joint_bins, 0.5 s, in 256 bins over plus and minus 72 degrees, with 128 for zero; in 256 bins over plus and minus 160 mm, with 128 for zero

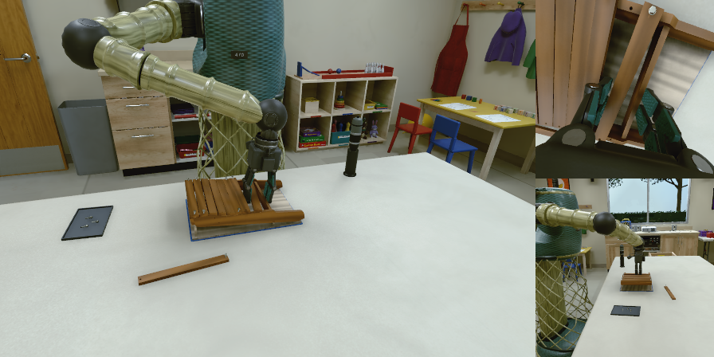R joints 85 20 71 103 78 79 74, 647 46 58, 3 -14 -99, -20 97 -15, 50. Torso joints 719. Base. Camera 1463 4 517, -89 8 -45, 8 100 2

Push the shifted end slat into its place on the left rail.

128 128 128 128 128 128 128 103 128 128 128 128
